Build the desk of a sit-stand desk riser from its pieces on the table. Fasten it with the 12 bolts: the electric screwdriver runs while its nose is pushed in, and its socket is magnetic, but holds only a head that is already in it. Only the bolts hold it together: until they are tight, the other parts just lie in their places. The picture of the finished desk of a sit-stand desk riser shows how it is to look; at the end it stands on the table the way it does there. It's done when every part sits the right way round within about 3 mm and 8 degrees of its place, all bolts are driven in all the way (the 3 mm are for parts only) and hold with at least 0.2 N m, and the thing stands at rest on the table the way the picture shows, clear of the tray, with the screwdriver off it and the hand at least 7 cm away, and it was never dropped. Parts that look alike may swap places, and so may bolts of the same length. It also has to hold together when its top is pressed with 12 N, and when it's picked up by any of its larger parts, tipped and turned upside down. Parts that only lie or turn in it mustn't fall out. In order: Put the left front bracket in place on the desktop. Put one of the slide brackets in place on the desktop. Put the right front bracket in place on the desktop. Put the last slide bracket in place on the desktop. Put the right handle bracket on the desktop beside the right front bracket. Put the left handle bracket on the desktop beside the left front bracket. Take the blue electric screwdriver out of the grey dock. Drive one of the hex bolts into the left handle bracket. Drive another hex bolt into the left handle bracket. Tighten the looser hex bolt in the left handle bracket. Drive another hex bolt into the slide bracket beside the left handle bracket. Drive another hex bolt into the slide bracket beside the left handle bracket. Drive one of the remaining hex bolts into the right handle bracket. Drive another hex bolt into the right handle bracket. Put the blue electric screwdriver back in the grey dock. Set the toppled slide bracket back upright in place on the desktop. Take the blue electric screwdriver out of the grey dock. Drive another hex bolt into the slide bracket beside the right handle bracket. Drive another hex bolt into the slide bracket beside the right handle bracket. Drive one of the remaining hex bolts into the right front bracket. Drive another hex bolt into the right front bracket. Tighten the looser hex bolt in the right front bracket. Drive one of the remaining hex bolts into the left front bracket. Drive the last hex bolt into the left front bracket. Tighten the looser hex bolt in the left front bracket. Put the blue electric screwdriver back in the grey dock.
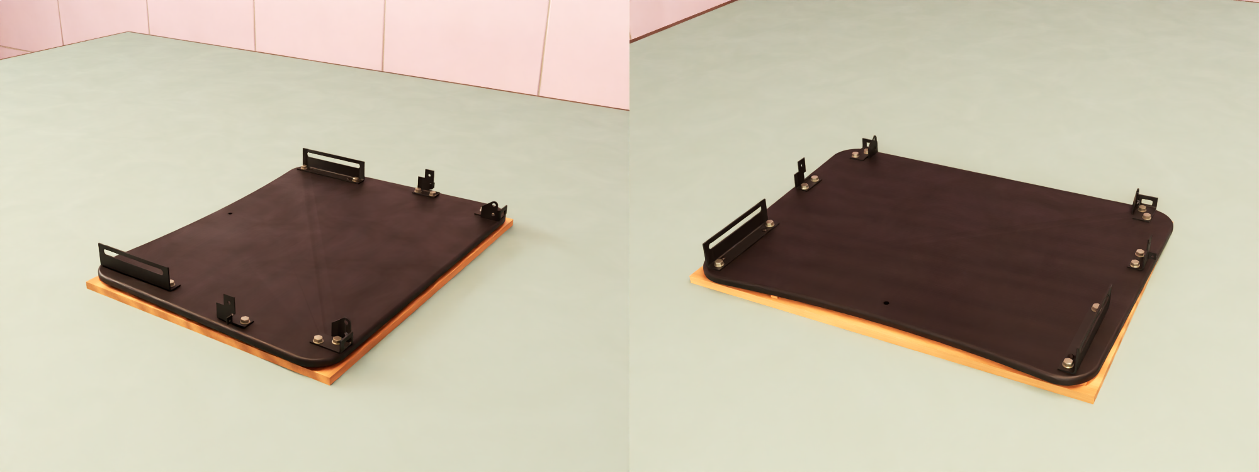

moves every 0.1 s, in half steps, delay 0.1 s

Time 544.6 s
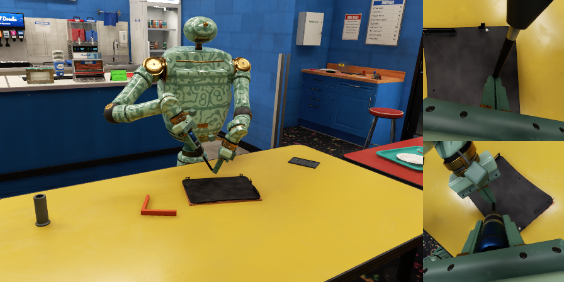C518 R492619603556583497470516406036e395592631 L510647601459591502504500600001e543600673

hold
hold
hold
hold
hold
hold
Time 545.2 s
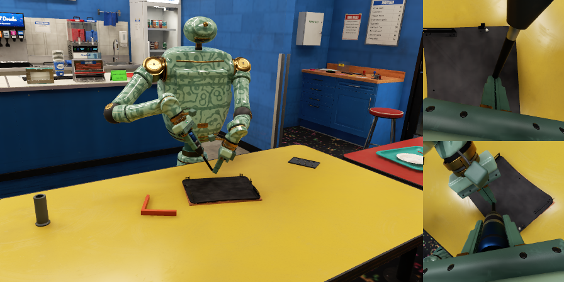C518 R492619603556583497470516406036e395592631 L510647601459591502504500600001e543600673

hold
hold
hold
hold
hold
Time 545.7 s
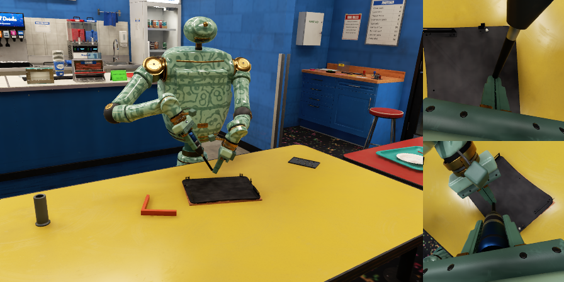C518 R492619603556583497471516406036e395592631 L510647601459591502504500600001e543600673

hold
hold
hold
hold
hold
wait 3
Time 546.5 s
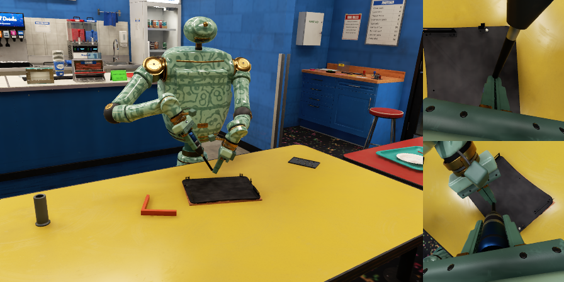C518 R492619603556583497471516406036e395592631 L510647601458591502504500600001e543600673

hold
hold
hold
hold
hold
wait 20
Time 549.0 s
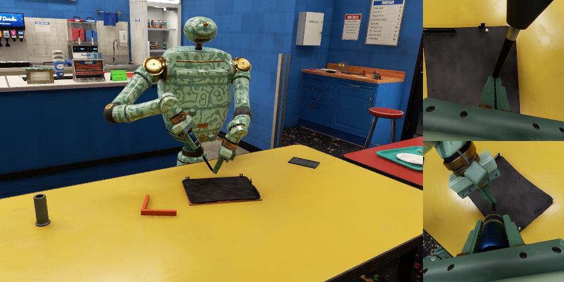C518 R492619603556583497470516406036e395592631 L510647601458591502504500600001e543600673

hold
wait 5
L498498501501500502514
R500498500 L498498501501500502511
hold
R500496500 L499498502
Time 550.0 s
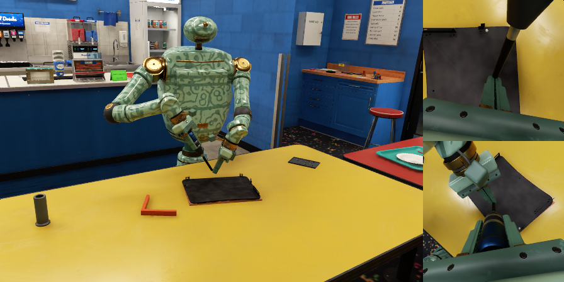C518 R492619603556583497470516406036e395592631 L510647601458591502504500600001e543599673

hold
R498494501
R494488502
R487480499501502502500
R482472496502504508500
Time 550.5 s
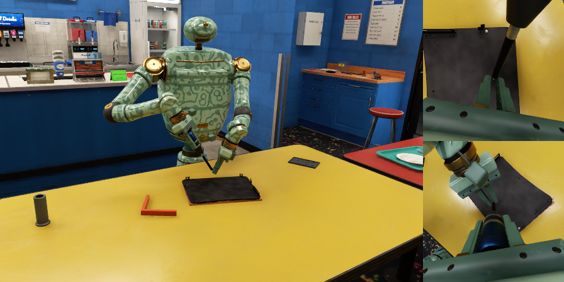C518 R491618603556583497470516406036e394591631 L509647601458591502504500600012e543600673

R480478487505508517500 L504494501
R481492476508514529500 L508488500
R485504469510520537500 L517494508500492500500
R487512466511524542500 L524510520500480500500
R489516466509526543500 L527532532499472502500
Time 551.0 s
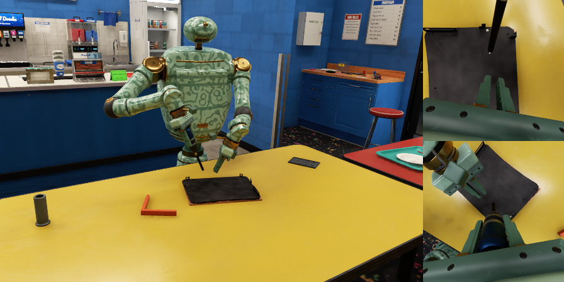C518 R486616598537593497457514411036e399583623 L511646602458591501501500600012e545601674

R491518465505526542500 L529554538499468502500
R491518473503520534500 L522558529501474502500
R493512483500514523500 L510546516501486502500
R497506490499508511500 L502528506500494500500
R499500498 L499516502
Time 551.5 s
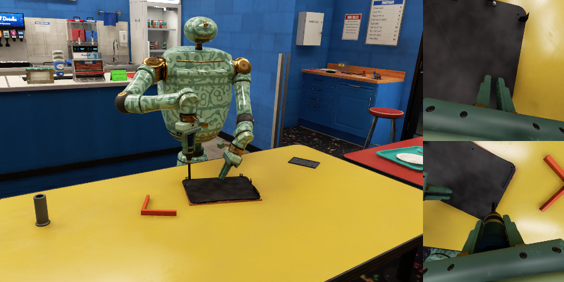C518 R483621589503600498437500422036e413576615 L518658609457590491479500598012e548612687

hold
hold
hold
hold
R500498500501500502500
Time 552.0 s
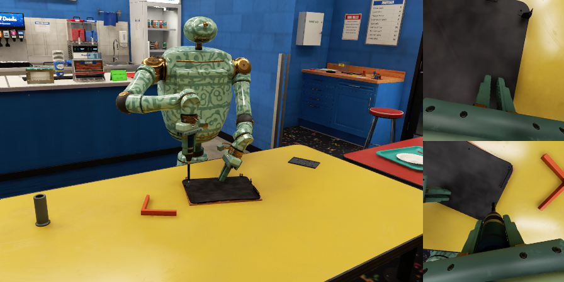C518 R483622589502600498437499423036e413575615 L518660609457590490478500597012e548612688

hold
hold
hold
hold
hold
hold
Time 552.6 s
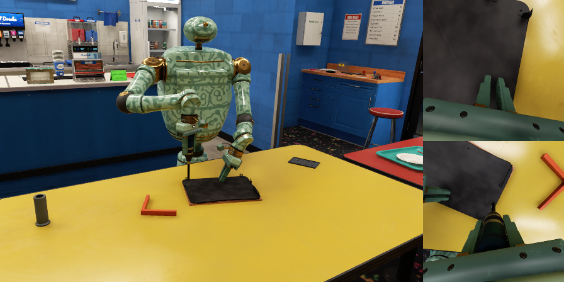C518 R483622589501600498437499423036e414575615 L518660609457590490478500597012e548612688

hold
hold
hold
hold
hold
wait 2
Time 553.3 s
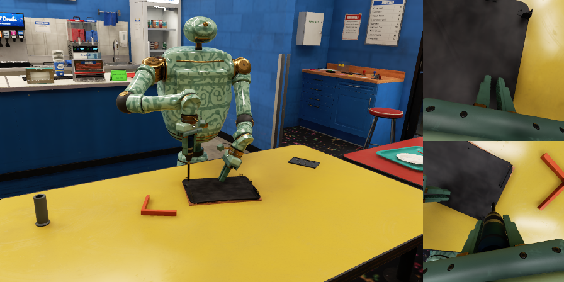C518 R483622589501600498437499423036e414575615 L518660609457590490478500597012e548612688

hold
hold
hold
hold
hold
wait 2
